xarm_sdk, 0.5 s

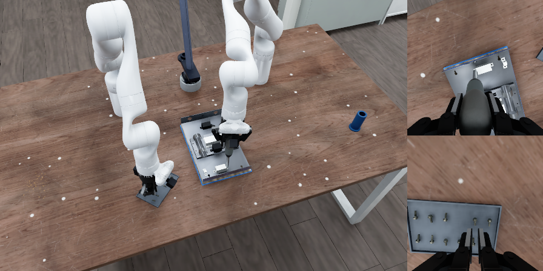R 522 -304 49, 0 0 -100, 73 -69 0, 8. L 507 -13 184, 0 0 -100, -34 -94 0, 34. Camera 1131 -337 1096, -58 21 -78, 32 95 1
right.set_servo_cartesian([522.3, -303.8, 48.8, -179.8, -0.1, 46.8])
right.set_gripper_position(76)
left.set_servo_cartesian([506.6, -13.3, 183.9, -179.9, 0.2, -20.0])
left.set_gripper_position(341)

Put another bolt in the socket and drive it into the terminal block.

right.set_servo_cartesian([522.3, -303.9, 48.9, -179.9, -0.1, 46.8])
right.set_gripper_position(88)
left.set_servo_cartesian([506.7, -13.7, 180.0, -179.9, 0.0, -20.0])
left.set_gripper_position(2)
